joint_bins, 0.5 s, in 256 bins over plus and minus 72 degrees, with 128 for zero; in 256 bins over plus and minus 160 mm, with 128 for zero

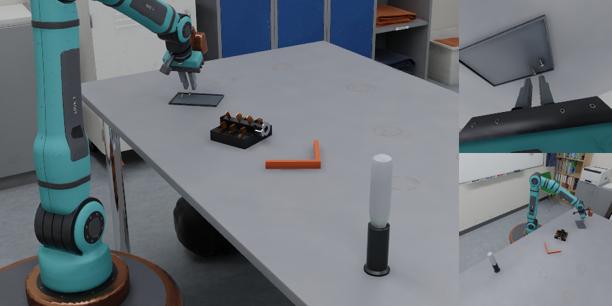R joints -3 0 120 5 35 -11, 699 47 35, 41 8 -91, -18 98 0, 15. Base. Camera -1161 -1178 764, 79 47 -40, 49 -87 -3

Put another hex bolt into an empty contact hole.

128 129 129 129 126 126 35 128 128 128
